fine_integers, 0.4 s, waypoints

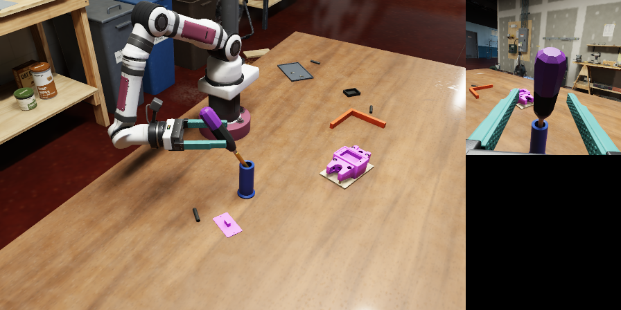R 167 -269 953, 86 51 3, 51 -86 0, 76. Camera 630 -968 1528, -42 68 -61, 85 53 0
16725,-26924,95309,-18938,-5114,-19432,7554

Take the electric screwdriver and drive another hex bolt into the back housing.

16748,-26916,95312,-18949,-5213,-19319,5154
